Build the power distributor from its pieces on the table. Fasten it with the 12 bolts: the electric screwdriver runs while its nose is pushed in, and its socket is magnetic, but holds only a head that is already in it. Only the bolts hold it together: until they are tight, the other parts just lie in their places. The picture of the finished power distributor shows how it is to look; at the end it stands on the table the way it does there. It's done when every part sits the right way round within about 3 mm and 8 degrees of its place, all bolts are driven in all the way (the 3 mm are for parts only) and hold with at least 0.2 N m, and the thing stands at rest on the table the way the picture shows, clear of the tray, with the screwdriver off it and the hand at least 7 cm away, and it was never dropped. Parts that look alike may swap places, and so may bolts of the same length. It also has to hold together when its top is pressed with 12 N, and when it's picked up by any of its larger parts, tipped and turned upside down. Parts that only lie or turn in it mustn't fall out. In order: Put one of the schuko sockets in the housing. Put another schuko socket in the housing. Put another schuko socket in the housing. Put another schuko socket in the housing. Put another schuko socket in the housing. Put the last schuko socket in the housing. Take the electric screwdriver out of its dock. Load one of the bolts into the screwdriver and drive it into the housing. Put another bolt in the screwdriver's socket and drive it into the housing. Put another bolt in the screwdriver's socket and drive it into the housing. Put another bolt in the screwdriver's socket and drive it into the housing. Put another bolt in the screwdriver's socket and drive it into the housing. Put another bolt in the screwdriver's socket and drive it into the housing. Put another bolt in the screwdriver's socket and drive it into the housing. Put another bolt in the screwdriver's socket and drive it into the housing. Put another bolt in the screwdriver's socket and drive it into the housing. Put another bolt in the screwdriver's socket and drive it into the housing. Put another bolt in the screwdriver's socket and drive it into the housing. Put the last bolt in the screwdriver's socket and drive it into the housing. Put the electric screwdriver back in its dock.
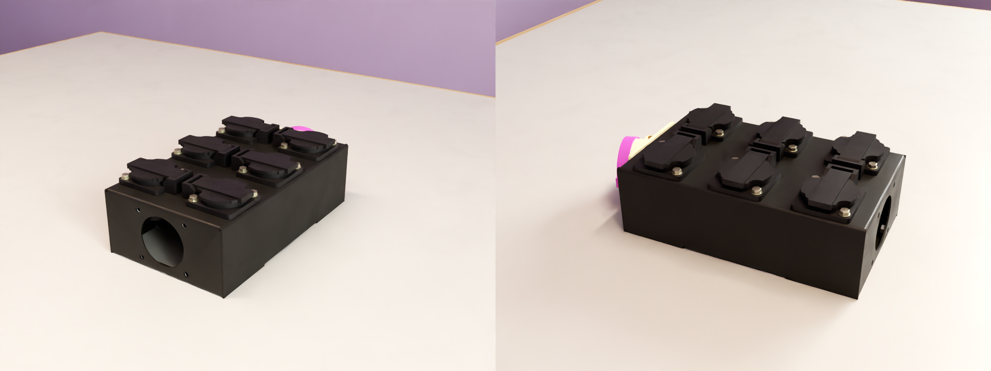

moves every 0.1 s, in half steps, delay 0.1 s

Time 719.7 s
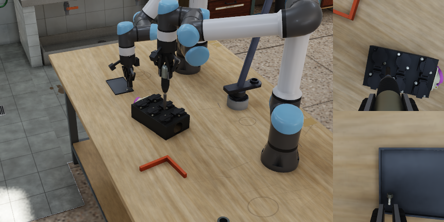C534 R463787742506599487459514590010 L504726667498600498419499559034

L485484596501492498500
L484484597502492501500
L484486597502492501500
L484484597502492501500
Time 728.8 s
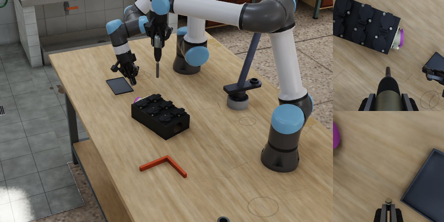C534 R468781737533593483424537554003 L497719714499600498412500547034

R511494490484470487500
R511492490482470488500
R511492490482470488500
R512494489482470488500
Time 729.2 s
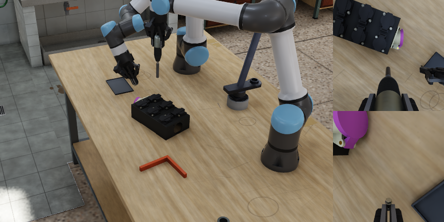C534 R471779735545587480418549530003 L497719714499600498412500547034

R511494490479472489500
R513496492477472487500
R511494490476474489500
R512494489476474489500
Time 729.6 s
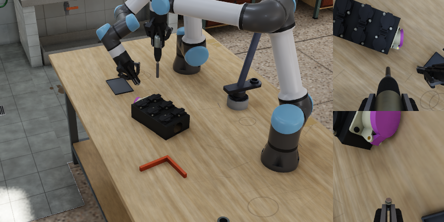C534 R473778733556580477419558503003 L497719714499600498412500547034

R512492489475476491500
R514494490473476490500
R512494489473476490500
R512494489473478490500
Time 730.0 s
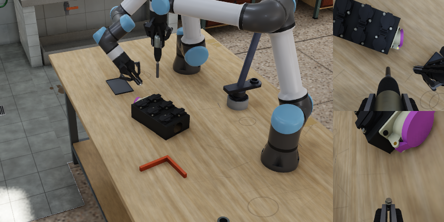C534 R476777731565571474424561477003 L497719714499600498412500547034

R512494489471478490500
R512494489469480492500
R511494490469480492500
R512492489469482492500
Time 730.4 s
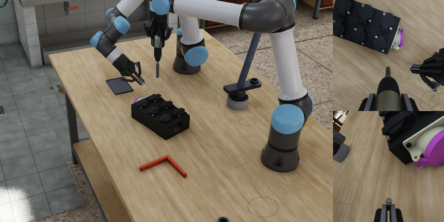C534 R479775728574561470434557451003 L497719714499600498412500547034

R512492489468484491500
R512492489467484493500
R512494489467486493500
R513492487467488493500
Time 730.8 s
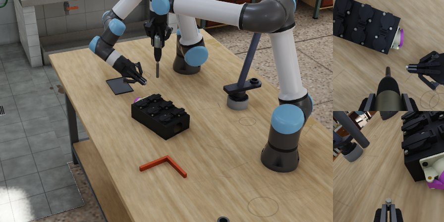C534 R481774726581549466444546431003 L497719714499600498412500547034

R513492487466490494500
R512492489464490496500
R515492488463490495500
R518492488463492495500
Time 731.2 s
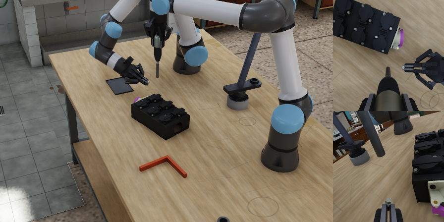C534 R485772723585536462451526417003 L497719714499600498412500547034

R518490488464494496500
R520488487464496496500
R525484483469498496500
R534482481475500498500
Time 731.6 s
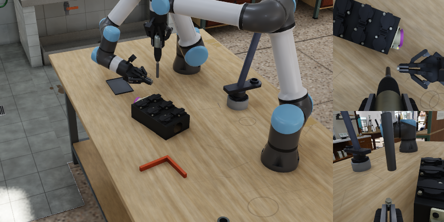C534 R489769720587523457455505411003 L497719714499600498412500547034

R534484481484500499500
R525490488
R513494494
R504498498
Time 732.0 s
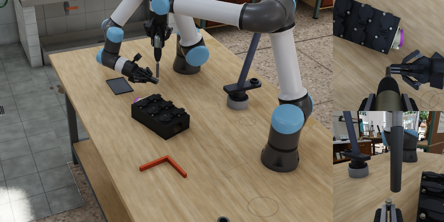C534 R495767717587520455455499411003 L497719714499600498412500547034

hold
hold
R500500500
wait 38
L502498501500496500500
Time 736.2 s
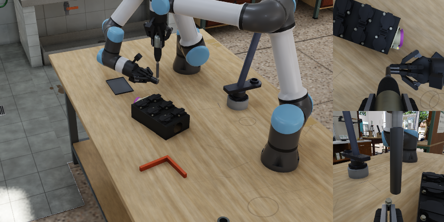C534 R495767717587520455455499411003 L497719714499600498412500547034

L503502507500488500500
L503504509500480500500
L503504509500474500500
L503502507500474500500
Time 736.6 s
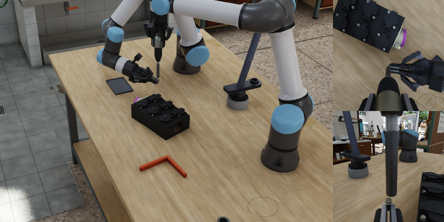C534 R495767717587520455455499411003 L497720715499600498406500535034

L501504503500474500500
L500506500500478500500
L500504500500488500500
L500502500
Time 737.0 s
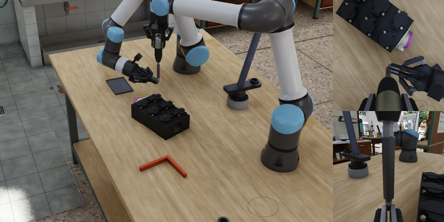C534 R495767717587520455455499411003 L498721716500600498402500520034

L500502500
L500504500
L500504500
R500498500 L500504500500502500500
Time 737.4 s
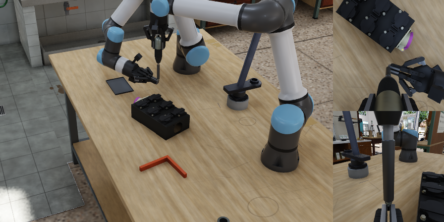C534 R495767717587520455455499411003 L498722716499600498402500520034

L500502500500508500500
hold
L500504500500492500500
L500504500500482500500
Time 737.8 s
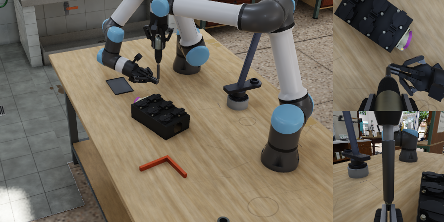C534 R495767717587520455455499411003 L498722716499600498402500520034

hold
L500502500500496500500
hold
hold
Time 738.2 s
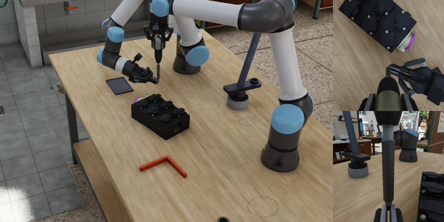C534 R495767717587520455455499411003 L498722716500600498401500515034

hold
hold
hold
hold
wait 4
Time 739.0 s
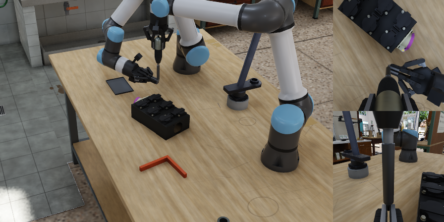C534 R495767717587520455455499411003 L497722716499600498401500515034

L497500501
hold
hold
hold
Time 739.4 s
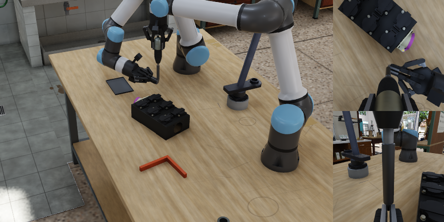C534 R495767717587520455455499411003 L497722716500600498401500515034

L502498501
L502498501500492500500
L500498500500488500500
L500500500500498500500
L500500500500514500500
